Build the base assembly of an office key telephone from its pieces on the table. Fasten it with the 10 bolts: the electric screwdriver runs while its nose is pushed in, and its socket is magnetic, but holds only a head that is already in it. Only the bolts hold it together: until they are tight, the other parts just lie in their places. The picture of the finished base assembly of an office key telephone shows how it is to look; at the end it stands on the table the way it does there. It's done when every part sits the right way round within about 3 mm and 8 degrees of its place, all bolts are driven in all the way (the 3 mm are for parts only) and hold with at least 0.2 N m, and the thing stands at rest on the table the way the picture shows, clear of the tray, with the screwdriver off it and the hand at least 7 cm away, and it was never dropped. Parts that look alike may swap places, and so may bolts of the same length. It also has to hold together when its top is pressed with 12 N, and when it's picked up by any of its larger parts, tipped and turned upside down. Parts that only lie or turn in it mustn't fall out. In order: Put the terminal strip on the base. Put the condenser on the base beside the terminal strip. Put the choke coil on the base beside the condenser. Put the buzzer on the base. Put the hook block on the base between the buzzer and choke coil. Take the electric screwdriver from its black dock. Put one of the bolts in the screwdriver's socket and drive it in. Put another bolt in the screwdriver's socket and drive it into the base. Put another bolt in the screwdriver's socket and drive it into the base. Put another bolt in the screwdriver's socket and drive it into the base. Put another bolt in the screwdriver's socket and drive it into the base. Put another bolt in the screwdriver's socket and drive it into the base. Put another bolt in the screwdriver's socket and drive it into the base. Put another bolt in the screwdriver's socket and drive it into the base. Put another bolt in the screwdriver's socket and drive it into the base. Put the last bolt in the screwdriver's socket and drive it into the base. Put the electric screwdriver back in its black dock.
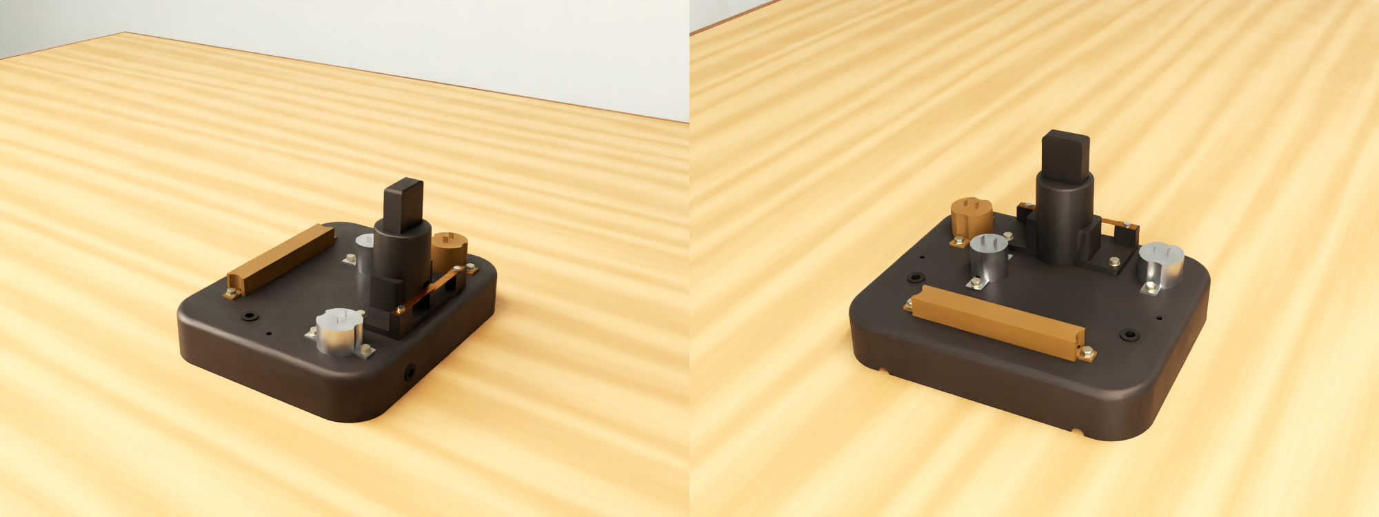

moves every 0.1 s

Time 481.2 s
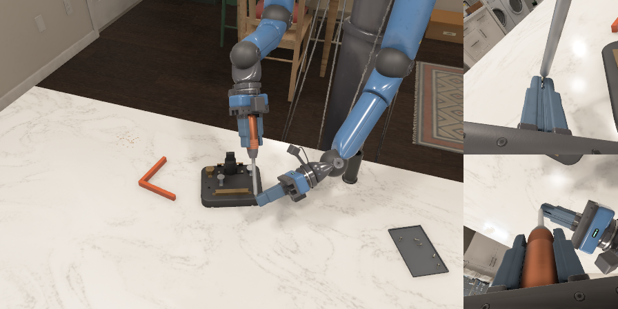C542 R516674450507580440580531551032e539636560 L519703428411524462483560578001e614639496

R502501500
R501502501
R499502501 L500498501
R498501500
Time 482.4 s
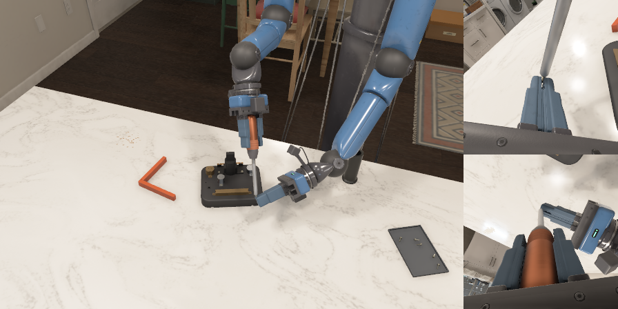C542 R516674450508580440580531551032e539636560 L519703428410524462483560578001e613639496

hold
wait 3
R501501500501504497500
R501501500501511492500
R501501500502516488500
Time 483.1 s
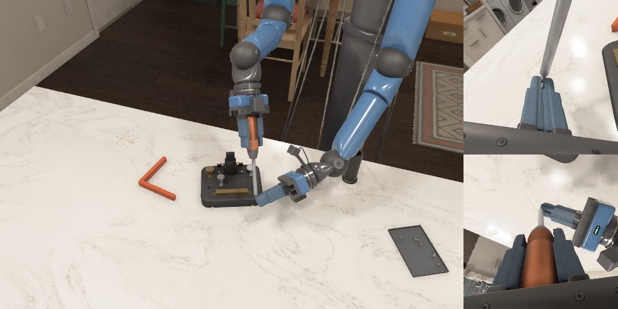C542 R516674450507580440585526545032e539636560 L519703428410524462483560578001e613639496

R501500500502517487500
R501500500502516487500
R501500500502516488500
R501499500502516488500
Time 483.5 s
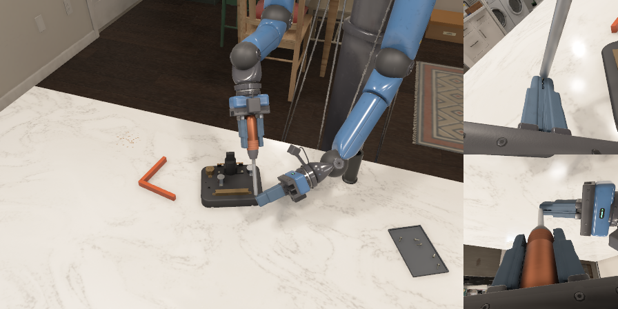C542 R516674450508580440596510525032e539636560 L519703428410524463483560578001e614639496

R501499500502516488500
R500500501502516487500
R500500501501517487500
R500500500501517488500
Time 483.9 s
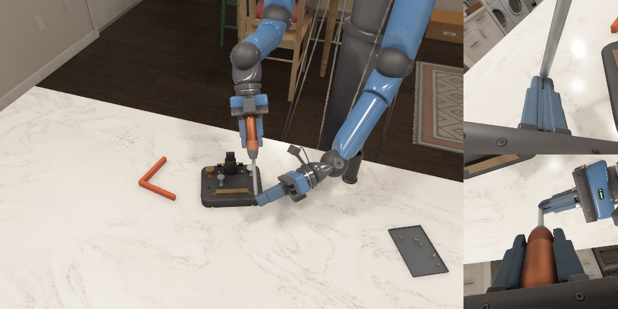C542 R516674450508579440599488497032e539636560 L519703428410523463483560578001e614639496

R501499499502516488500
R500499499502516488500
R501499500502516488500
R501500501501516488500
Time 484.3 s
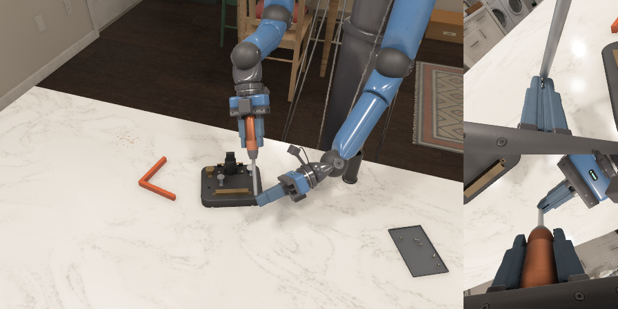C542 R516674450507580440593473476032e539636560 L519703428410524463483560578001e613639496

R501500501501516488500
R501500500501512491500
R501500499501505496500
hold
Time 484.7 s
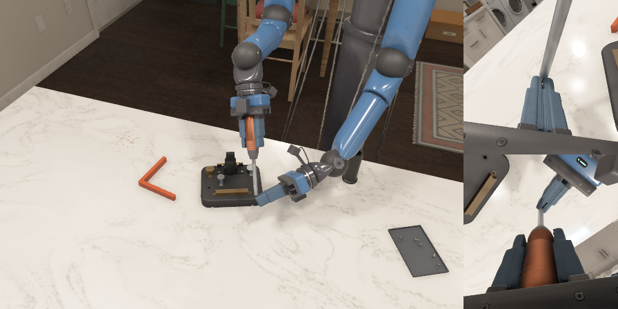C542 R517674450507580440581461457032e539636560 L519703428410524463483560578001e614639496

hold
hold
hold
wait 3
L500499501500500500514
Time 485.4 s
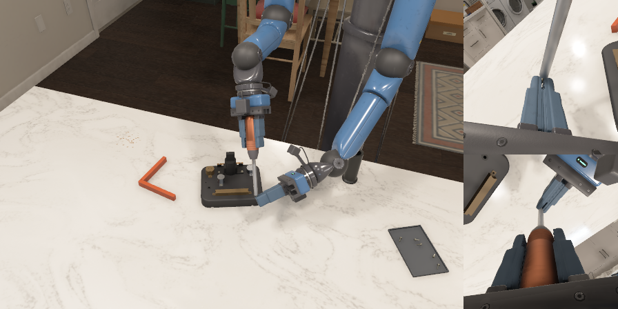C542 R517674450507580440581461457032e539636560 L519703428410524463483560578001e614639496

L500499501500500500508
hold
hold
hold
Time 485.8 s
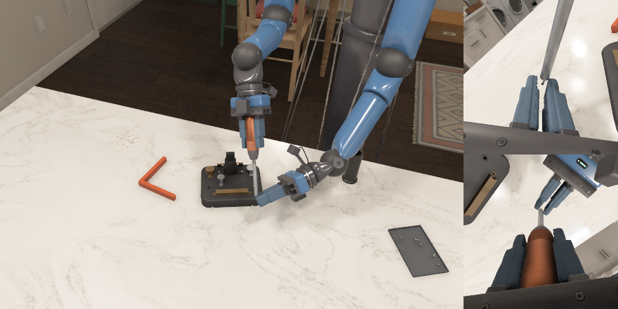C542 R517675450507580440581461457032e539636560 L519703428410524463483560578009e614639496

hold
hold
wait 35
R500497502 L501501500
R499495504 L503502498
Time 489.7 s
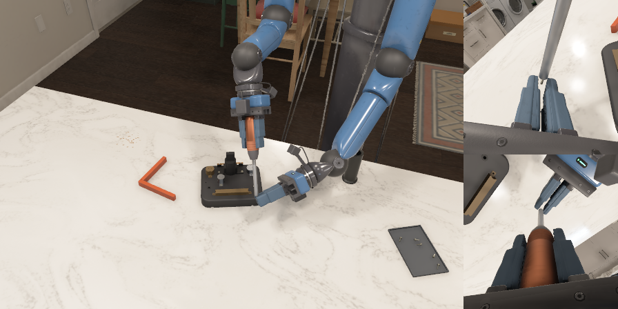C542 R517674450507580440581461457032e539636560 L519703428410524463483560578009e614639496

R494494507503500500500 L509504496497501497500
R488495510506500500500 L516506495494502492500
R479497514512500501500 L527508495490504486500
R471500518517500503500 L536509494487506480500
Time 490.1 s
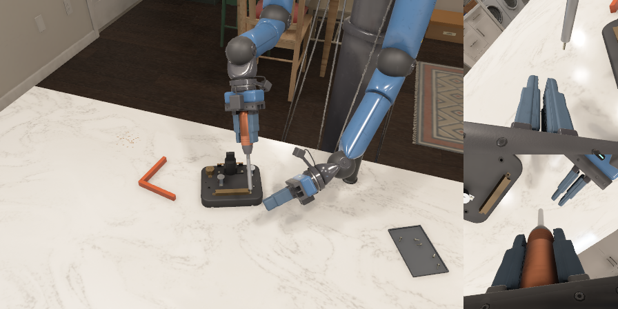C542 R513673454507584446581464455032e537635558 L525705426412529463490566575009e616639498

R465502519521500504500 L542508493485507477500
R463504520523500503500 L544506492484509476500
R464507519522500503500 L546505492484511475500
R466512520522500504500 L550505492484513473500
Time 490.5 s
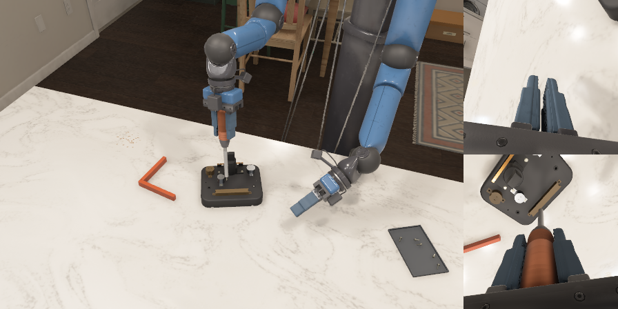C542 R498675462503597474583483446032e529630546 L543709423420549465524579556009e620639506

R472515517519500503500 L552506492485515472500
R480514511513500502500 L551505492486517472500
R489512505507500501500 L551504492487519473500
R496509501 L552504493488521473500
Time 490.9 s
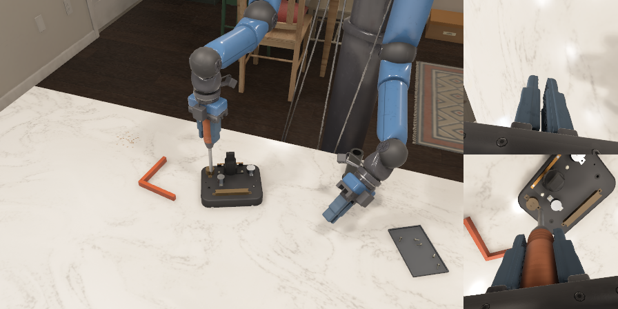C542 R487682468500600499583499444032e524625539 L568711419439573469570568524009e620638510

R499505500 L552506494489522473500
L553507493491523473500
L553508493493524474500
L552508493495525475500
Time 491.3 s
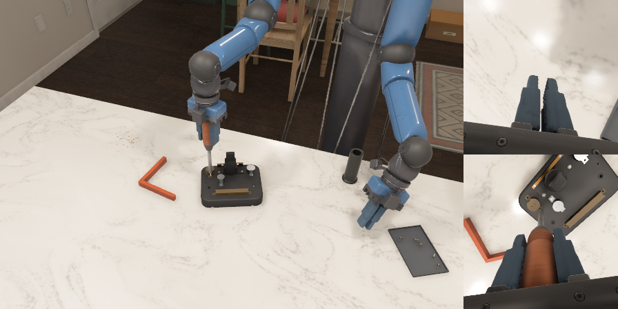C542 R486684468500600499583499444032e524625539 L592714416462589474592536487009e618639507

L550508493497525476500
L546507493498523478500
L537509495499519482500
L526511497500514487500
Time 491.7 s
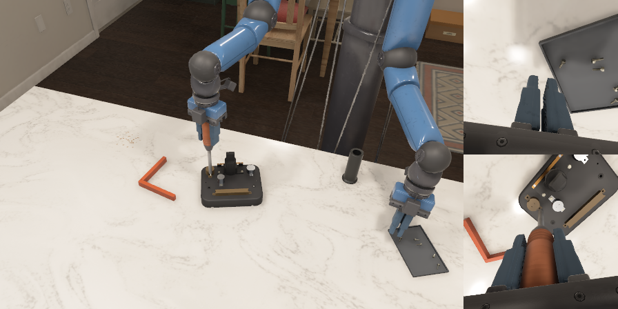C542 R486684468500600499583499444032e524625539 L610717413482596479590508458009e618639501

L515511499501509492500
L506509499
L501506500
hold
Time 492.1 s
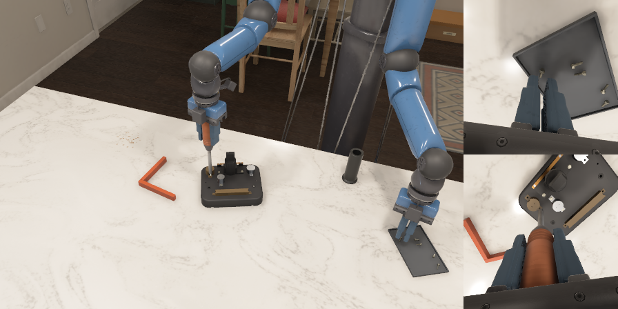C542 R486684468500600499583499444032e524625539 L616722412489598482586500449009e618639499

hold
hold
hold
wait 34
R500500501 L500501500
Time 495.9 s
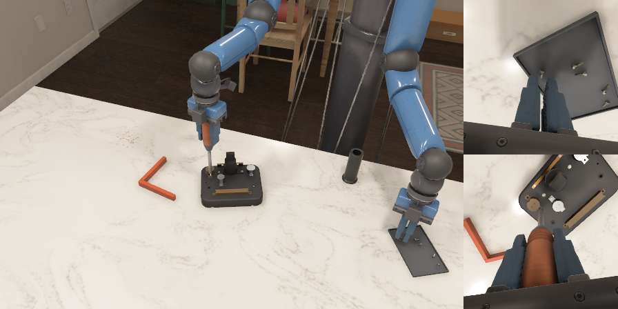C542 R486684468500600499583499444032e524625539 L616722412489598482586500449009e618639499

R500501501 L500502500
R500502502 L500504499
R500502501 L501506499
R500502500 L501506500
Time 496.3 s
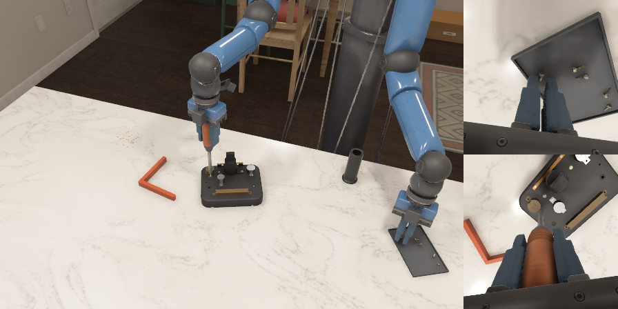C542 R486685468500600499583499444032e524625539 L616724412489598482586500449009e618639498

L501505501
R501500500 L500504500
L500503500499500500497
R501500501
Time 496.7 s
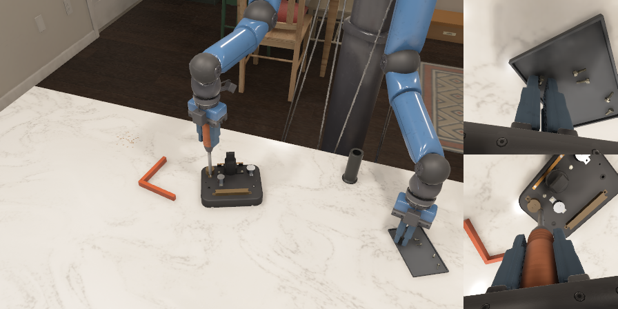C542 R487685468500600499583500444032e524625539 L616726412489597481586500449009e618639497

R500500502500500500500
R499501502 L502500501
R498501501 L504500501
R498501499 L505500500
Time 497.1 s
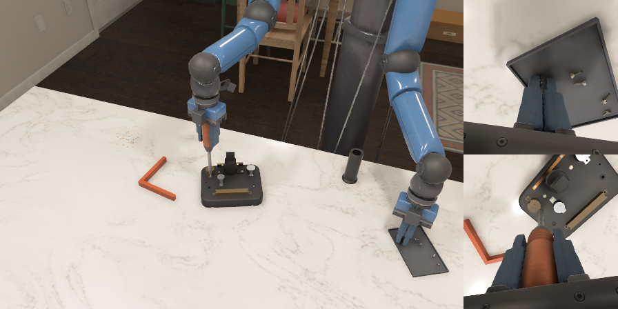C542 R486685469501600499583499444032e524625540 L617726412489597481586500449006e618639497

L505501500501500500504
R500501498 L504501499
R501502499
L500500500
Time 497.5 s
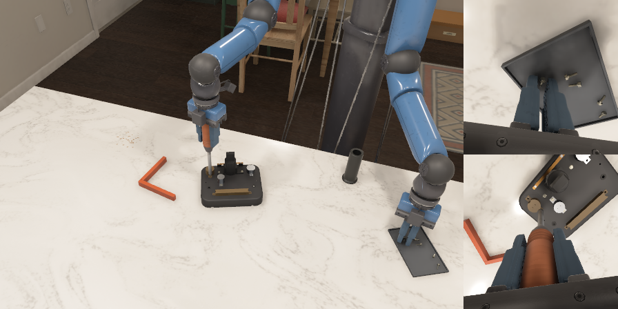C542 R486685468500600500583500444032e524625539 L618726412488598482586500449010e618639497

L499498499
R500501500 L498497498
L498498497
L498499496
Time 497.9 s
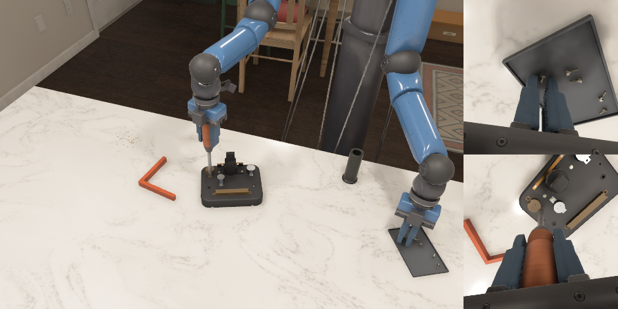C542 R486685468500600500583500444032e524625539 L618725411489598482586500449010e618639496

L498501497
L499502498
L500502499
L500502499
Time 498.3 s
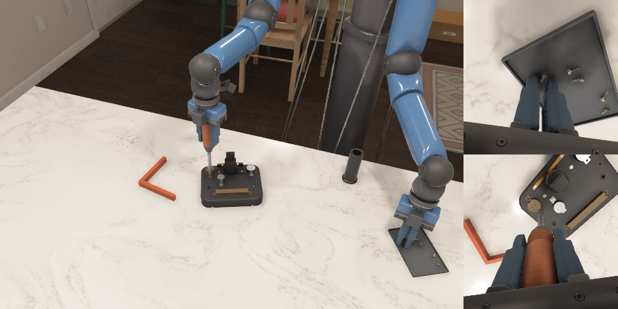C542 R486685468500600500583500444032e524625539 L617726411489598482586500449010e618639495

hold
L500502500
hold
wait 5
R499501500
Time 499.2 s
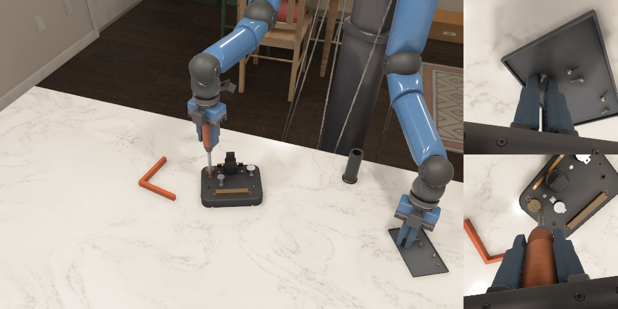C542 R486685468500600499583500444032e524625539 L617726411489598481586500449010e618639495

R499500501
R499500501
R498500500
R498500499
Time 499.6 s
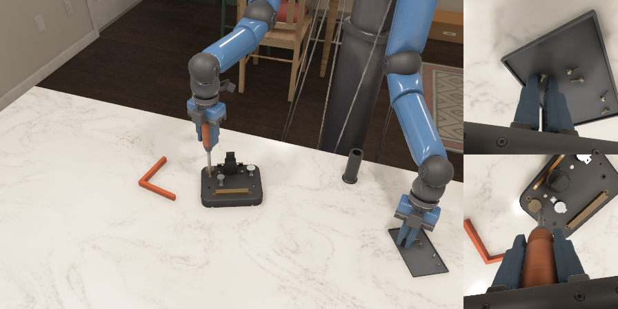C542 R486685469500600499583499444032e524625539 L617726411489598482586500449010e618639495

R499500498
R500501497
R501500498
R502499499
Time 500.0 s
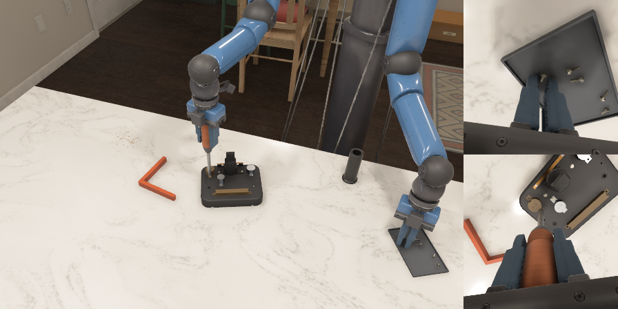C542 R486686468500600500583500444032e523625538 L617726411489598482586500449010e618639495

R502498500
R502498501
R500499501
hold
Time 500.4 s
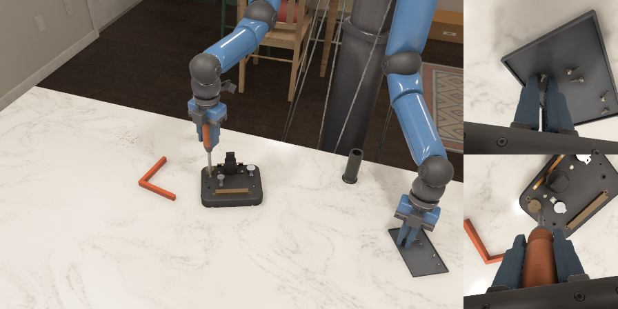C542 R486685469500600499583500444032e524625539 L617726411489598482586500449010e618639495

R498499499
R498499498
R499499498
R501500498
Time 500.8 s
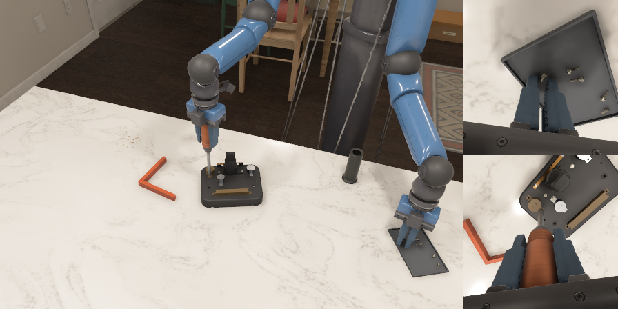C542 R486686468500600500583499444032e523625538 L617726411489598482586500449010e618639495

hold
R502500500
R501500501
R500500501
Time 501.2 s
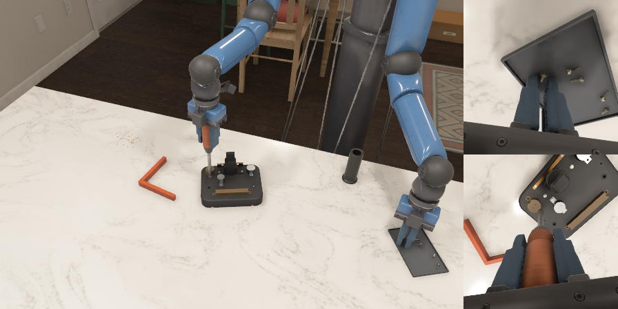C542 R486686468500600500583500444032e524625539 L617726411489598482586500449010e618639495

R499499500
hold
hold
hold
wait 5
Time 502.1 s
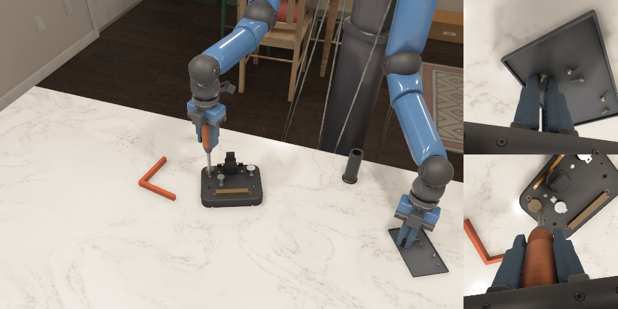C542 R486686468500600499583500444032e524625539 L617726411489598482586500449010e618639495

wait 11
L500502500500500500490
R500500500
R500502501
R500503501
R501504500
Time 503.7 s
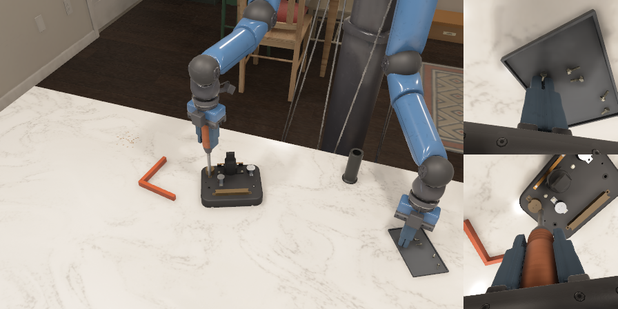C542 R486687469500600499583499444032e524625539 L617726411489598482586500449001e618639495

R501505500
R501505500
hold
hold
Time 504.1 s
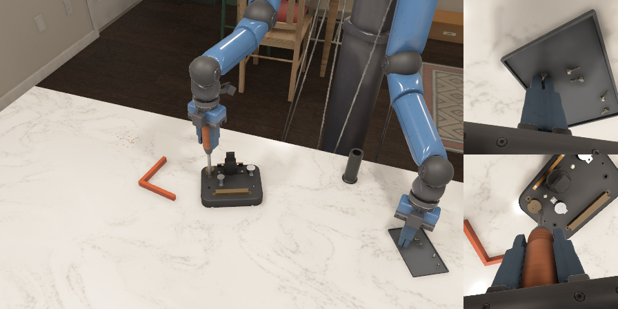C542 R486687468500600499583500444032e524625539 L617726411489598481586500449001e618639495

R500504501
hold
R500504500 L499500500
L499497500
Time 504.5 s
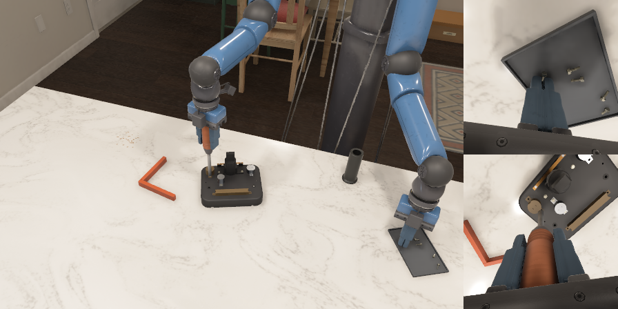C542 R486687468500600499583500444032e524625539 L617726411489598482586500449001e618639495

L494493502500498502500
R499504501 L486490505501495504500
L474490511502490508500
L462493517504485512500
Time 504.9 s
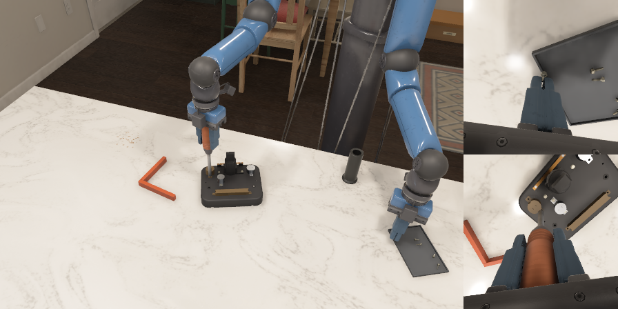C542 R486688468500600499583499444032e524625539 L609722414482597482591509459001e618639499

R500505501 L455495519505482514500
R499505501 L452496519507481516500
R499505500 L450497520508481516500
L448496521508481516500
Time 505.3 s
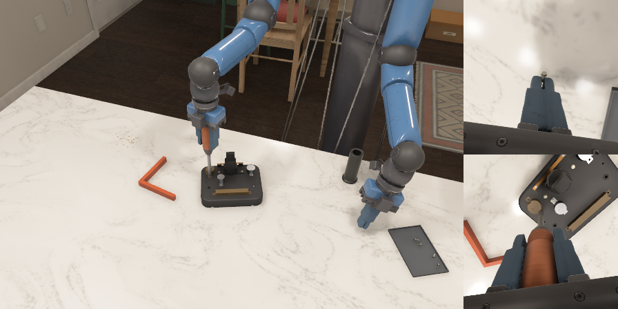C542 R486688468501600499583499444032e523625539 L588721423466593485594532488001e618639506

R500504500 L448495522509481516500
L450495522511481517500
L450495522512482516500
L450495521512483516500
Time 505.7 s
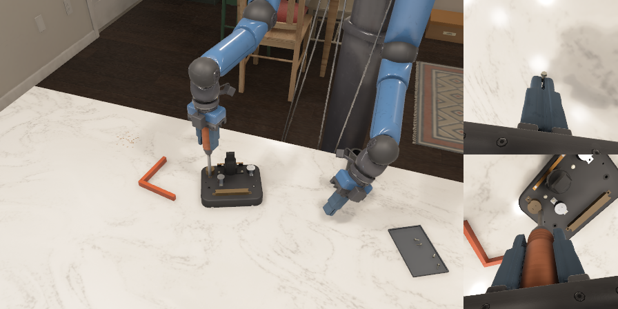C542 R486688468500600500583499444032e523625539 L569719432452587487585550517001e621638510

L449494520513483516500
L449494521514483516500
L449494521515484515500
L449494520515485515500
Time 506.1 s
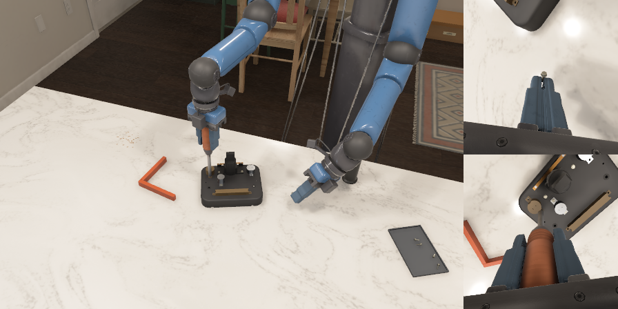C542 R486688468500600500583499444032e523625539 L547716441437577489564560548001e623638509

R500504501 L448493519516485515500
L448493520517486515500
L450494521517487515500
L453495520518487514500
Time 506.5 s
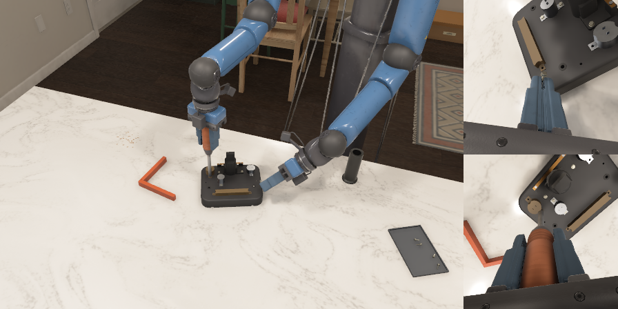C542 R486688468500600499583499444032e524625539 L525714451423564492538556574001e621639504

R500504501 L459497518517489512500
L467499515514492511500
R500505501 L477503510510495508500
L487507505505497504500
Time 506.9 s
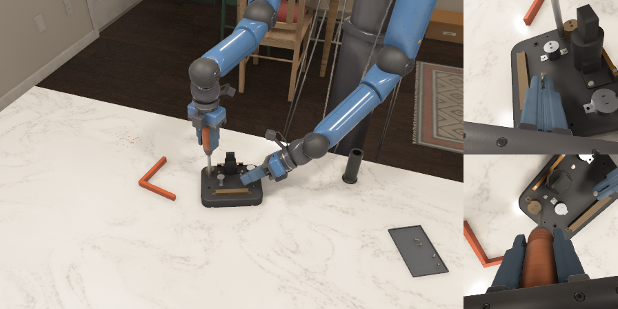C542 R486689468500600499583499444032e524625539 L510714458415552494519542589001e615639499

L494509502
L499510500
L500509499
L500506499
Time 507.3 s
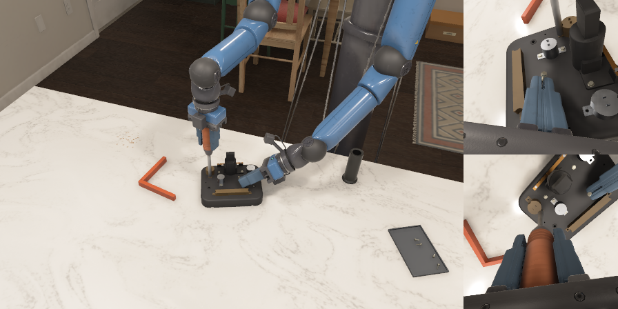C542 R486688468500600499584500445032e524625539 L509717458414551494519542589001e612639497

L499506499
hold
hold
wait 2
R499504500
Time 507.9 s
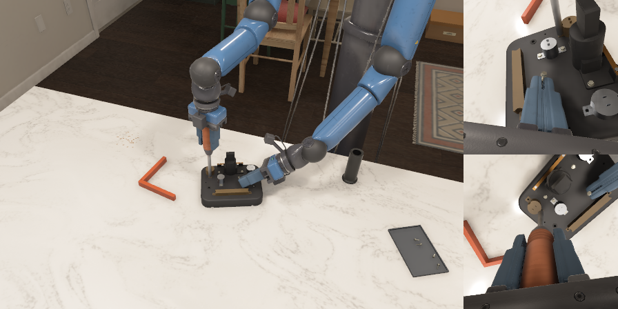C542 R486688469500600499583500444032e524625539 L509717458414551494519542589001e612639497

hold
hold
hold
hold
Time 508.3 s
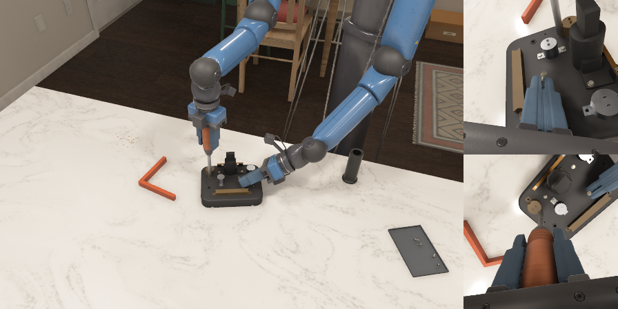C542 R486688469500600499583500444032e524625539 L509717458414551494519542589001e612639497

hold
hold
R499502500
R499499500
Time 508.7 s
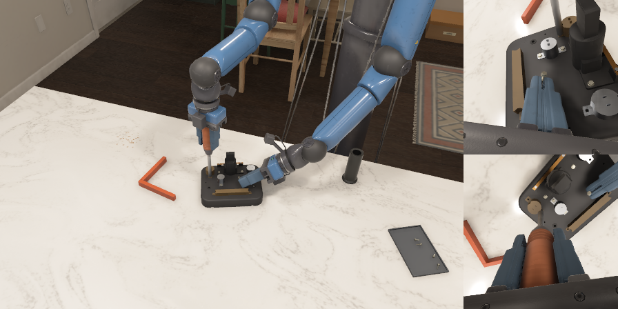C542 R486688469500600499583500444032e524625539 L509717458414551494519542589001e612639497

R499497500
R499494499
R499490499
R499489499
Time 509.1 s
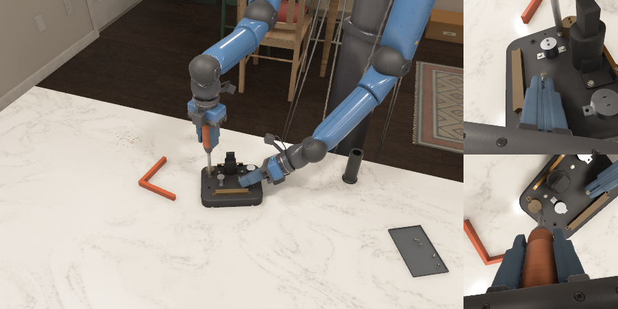C542 R486686469500600499583500444032e524625539 L509717458414551494519542589001e612639497

R499493499 L500502500
R499498499 L500498499
L501492497500499500500
L502485493499497501500
